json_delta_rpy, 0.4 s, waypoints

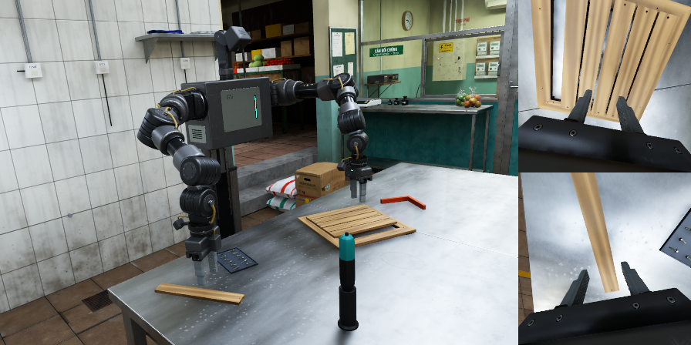R 568 -551 68, 1 1 -100, -44 90 0, 58. L 608 126 106, 0 -1 -100, -91 40 0, 45. Base. Camera 1372 -1080 588, -71 66 -25, 69 72 -7

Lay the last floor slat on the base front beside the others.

{"right": {"position": {"x": -32.7, "y": -16.4, "z": -50.9}, "rotation": {"roll": -0.3, "pitch": 0.6, "yaw": 0.0}, "grip": 0.46}}
